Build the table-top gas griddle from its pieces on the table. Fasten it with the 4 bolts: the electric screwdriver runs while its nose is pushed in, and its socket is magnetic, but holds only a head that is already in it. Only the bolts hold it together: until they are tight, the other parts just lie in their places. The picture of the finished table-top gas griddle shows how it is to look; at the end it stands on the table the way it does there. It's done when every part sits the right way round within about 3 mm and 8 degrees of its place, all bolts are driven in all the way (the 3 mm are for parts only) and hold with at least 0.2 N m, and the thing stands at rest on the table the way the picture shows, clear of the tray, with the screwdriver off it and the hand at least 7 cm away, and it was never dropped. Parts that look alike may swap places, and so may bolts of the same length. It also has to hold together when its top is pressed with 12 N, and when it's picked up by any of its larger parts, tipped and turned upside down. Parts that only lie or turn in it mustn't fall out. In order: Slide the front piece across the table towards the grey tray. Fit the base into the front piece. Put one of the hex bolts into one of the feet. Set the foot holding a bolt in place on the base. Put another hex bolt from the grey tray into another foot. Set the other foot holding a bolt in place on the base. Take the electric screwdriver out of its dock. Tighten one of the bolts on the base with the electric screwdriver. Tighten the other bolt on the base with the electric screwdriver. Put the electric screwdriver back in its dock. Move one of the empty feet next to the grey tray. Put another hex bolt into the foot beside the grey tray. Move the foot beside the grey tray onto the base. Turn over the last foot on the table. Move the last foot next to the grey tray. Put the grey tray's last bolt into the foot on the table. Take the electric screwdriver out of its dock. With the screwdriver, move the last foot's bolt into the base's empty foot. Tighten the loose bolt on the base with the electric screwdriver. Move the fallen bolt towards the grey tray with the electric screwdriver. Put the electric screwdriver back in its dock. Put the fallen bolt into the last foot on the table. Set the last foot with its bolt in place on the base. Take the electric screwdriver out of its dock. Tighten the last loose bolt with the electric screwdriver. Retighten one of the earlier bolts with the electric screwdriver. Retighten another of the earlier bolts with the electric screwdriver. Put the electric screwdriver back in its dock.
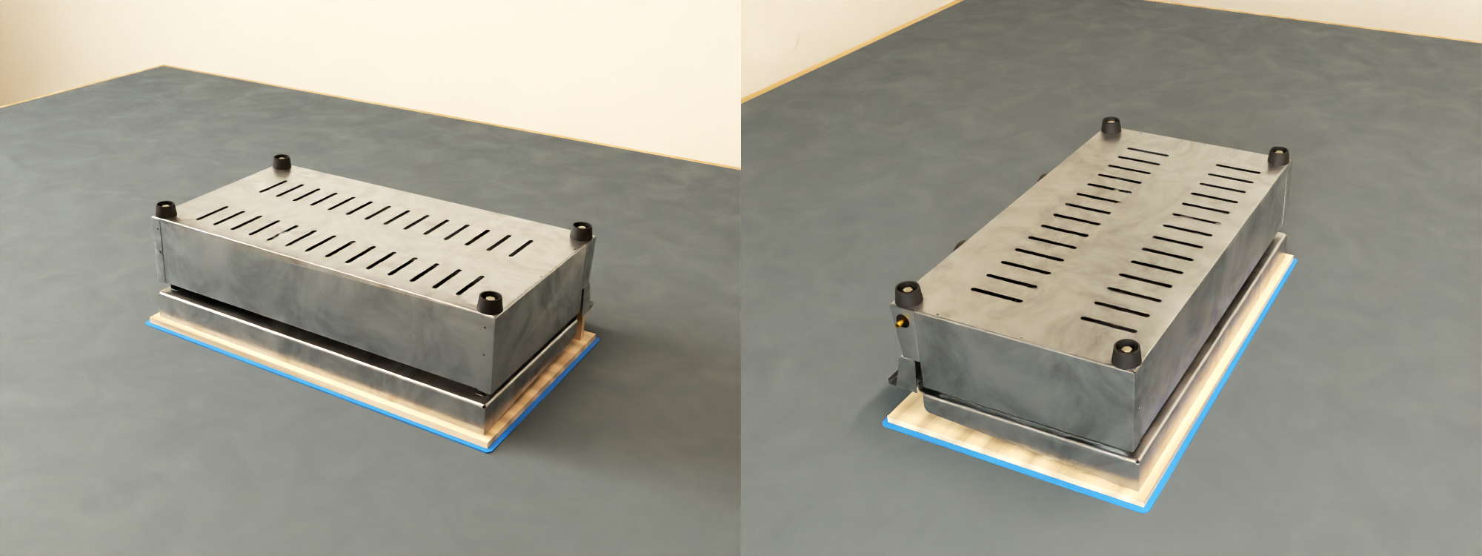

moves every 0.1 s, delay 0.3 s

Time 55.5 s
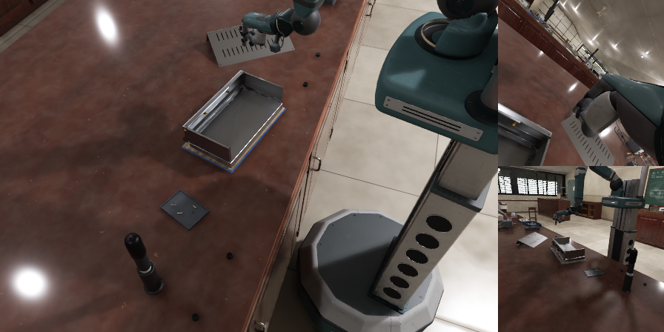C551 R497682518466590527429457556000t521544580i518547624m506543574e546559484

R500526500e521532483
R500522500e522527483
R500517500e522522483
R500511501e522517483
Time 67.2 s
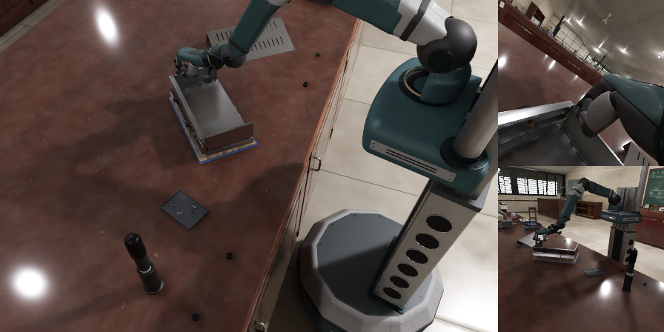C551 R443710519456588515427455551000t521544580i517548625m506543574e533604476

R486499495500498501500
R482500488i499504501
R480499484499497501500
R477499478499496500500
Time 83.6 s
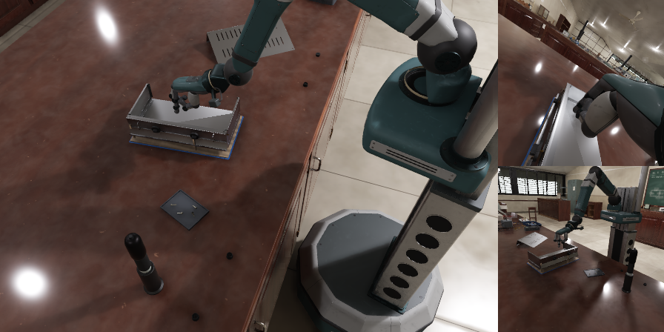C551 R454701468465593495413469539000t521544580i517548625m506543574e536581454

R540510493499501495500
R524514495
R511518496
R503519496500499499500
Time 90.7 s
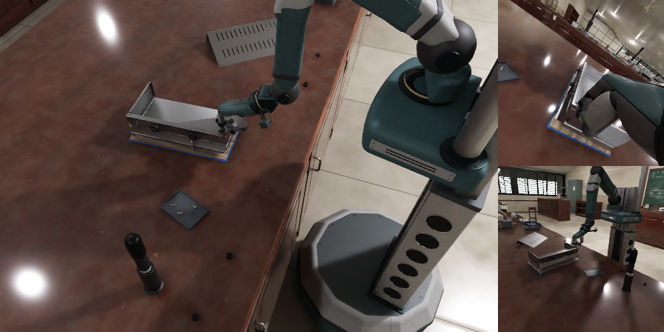C551 R485713455472596490410478536000t521544580i514565628m506543574e535581451

R513501482500497499500i505467493
Ri506464492
Ri506461491
R506501489501497499500i507458489
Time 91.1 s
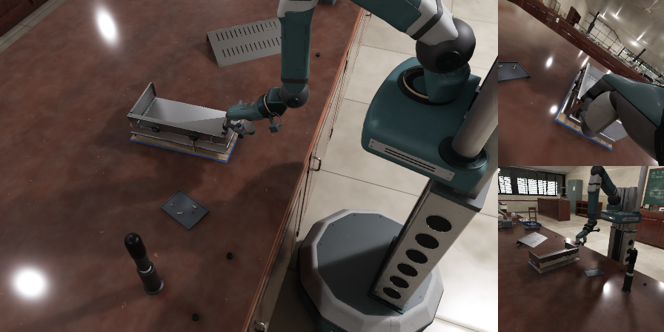C551 R489713451472595489409478535000t521544580i513575629m506543574e534582449

Ri507457488
R506501489i508457487
Ri508457486
Ri508455483
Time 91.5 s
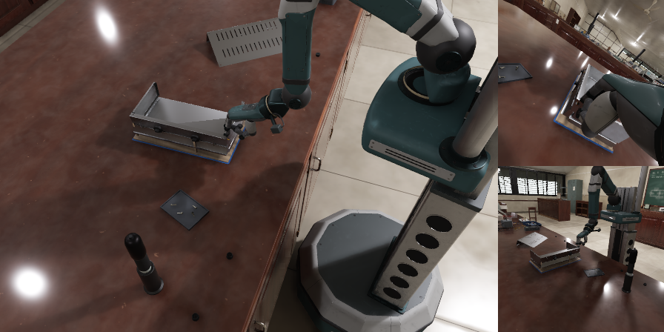C551 R489713451472595489409477535000t521544580i514569628m506543574e534582449

R508502488
hold
R497502488498498498500i505475486
Ri504479488
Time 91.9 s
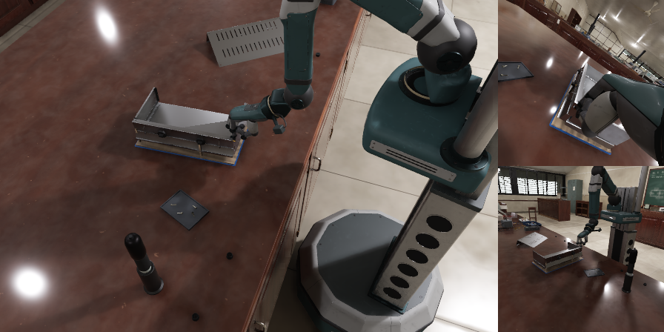C551 R491713451472595491409476534000t521544580i517546624m506543574e534582450

Ri503486490
R500499497i499507504
Ri497513506
Ri498513506
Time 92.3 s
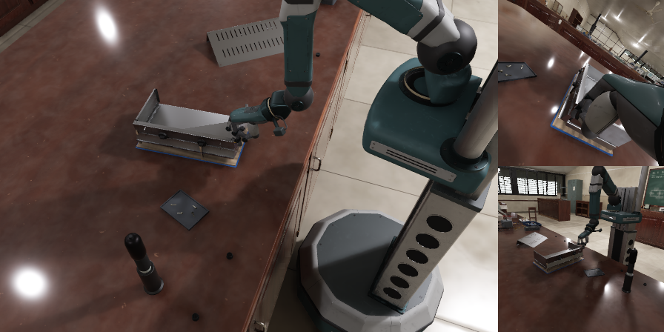C551 R491713449473596489408478533000t520542581i520533617m506543574e534582448

R499500499i498512505
hold
Ri498511504
hold
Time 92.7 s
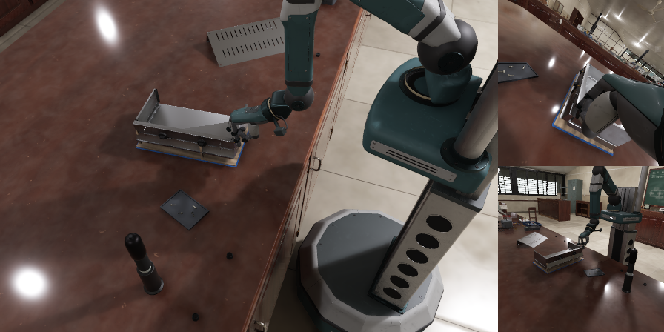C551 R491713448474596489408479533000t521544581i519539621m506543574e534581448

Ri498513505
Ri497515506
Ri497516506
Ri497516505
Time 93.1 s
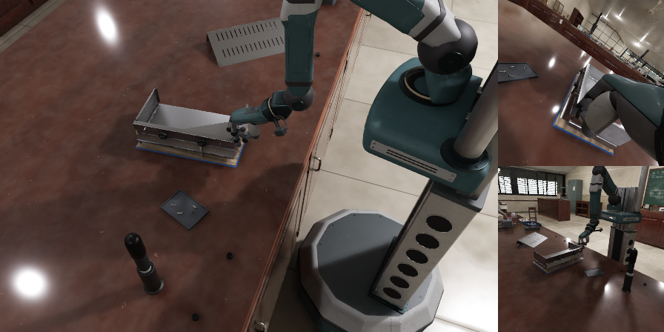C551 R491713448474596489408479533000t521544580i519540621m506543574e534581448

hold
Ri497519505
Ri496520506
Ri496520506
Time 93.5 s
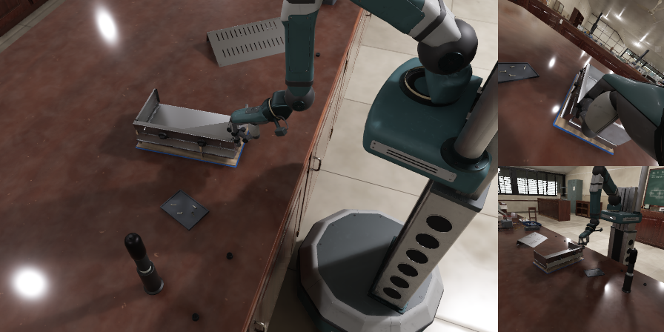C551 R492713448474596489408479533000t521544580i519541621m506543574e534581448

Ri496522506
Ri496522506
Ri496523506
Ri497518506
Ri496521507
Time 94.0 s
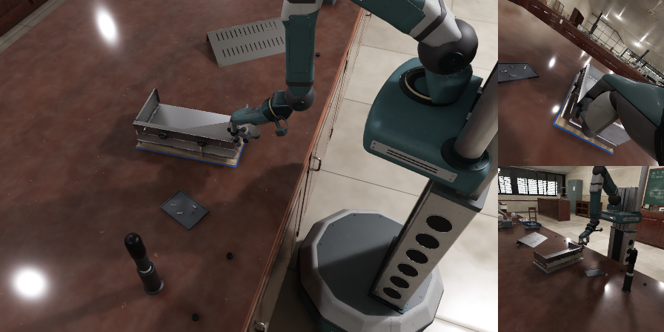C551 R492713448474596489408479533000t521544580i518542621m506543574e534581448

Ri497515506
Ri497517506
Ri497515505
R496498503i497514505
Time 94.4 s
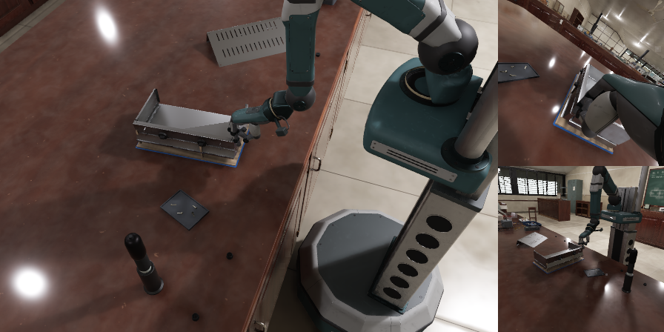C551 R492713448474596489408479533000t521544580i518542621m506543574e534581448

R496491502i497513505
R496484502
R497478501i498511504
R498477501
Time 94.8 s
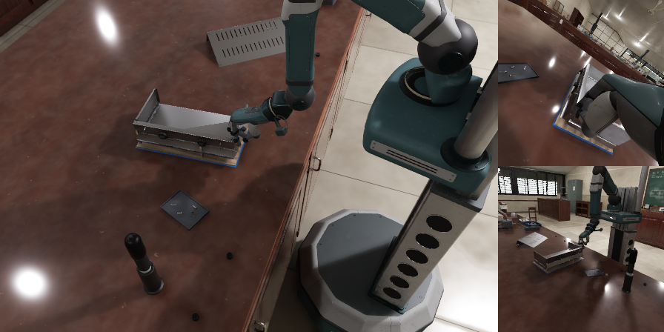C551 R492712448474596489408479533000t521544580i518543622m506543574e535580448

R499480501i500501500
R500486501i500501501
R500493501i501496499
Ri500498500
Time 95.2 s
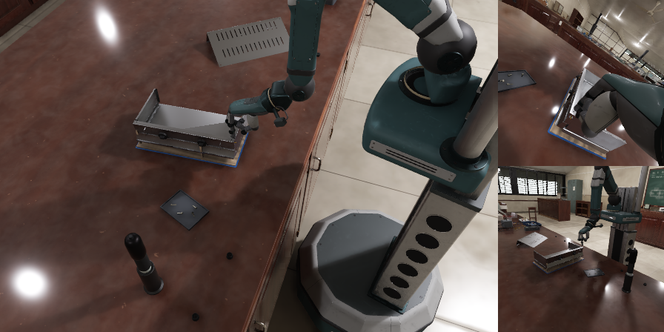C551 R491702448473596489408478533000t521544580i517552625m506543574e541572447

R500500500i500496499
hold
hold
hold
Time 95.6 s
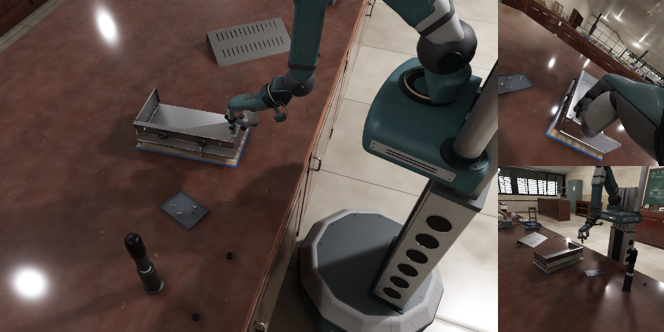C551 R491701448474596489408478533000t521544580i517550625m506543574e543570447

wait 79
Rt500500501i500501500
Rt500500513i499513503m500500508
Rt498486535i499528505m499509529
Rt495459541i501545502m498537546
Rt495447527i503546497m498560539
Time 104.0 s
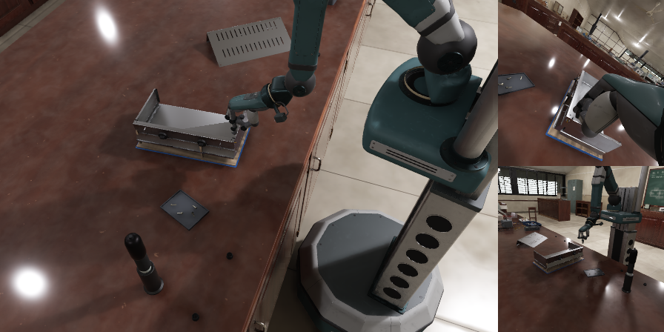C551 R491701448474596489408478533000t521544589i517554626m506543580e543570447

Rt497461509i502530496m499552519
Rt499481499i503516496m500525502
Rt500492498m501509499
Rt500496499
